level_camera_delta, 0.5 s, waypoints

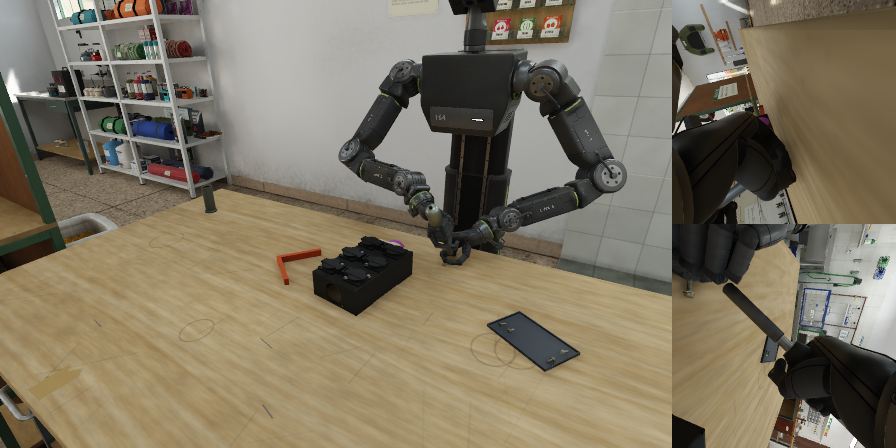R 227 474 858, -27 62 -74, 93 -4 -37, 0, tips 30 53 86, 17 30 59, 5 26 63, -7 22 59, -18 23 58. L 285 573 943, -49 53 -69, 82 1 -58, 0, tips 15 -35 90, 16 -43 90, 5 -38 52, -8 -36 47, -18 -35 43. Base. Camera 577, -2 42 91, 100 5 0

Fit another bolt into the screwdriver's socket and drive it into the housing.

R407399489467539542500t499502499i500507488m499512482r498514486l499511478 L500500500t501495497i501504498m500500500r500500500l500500501 B500500500
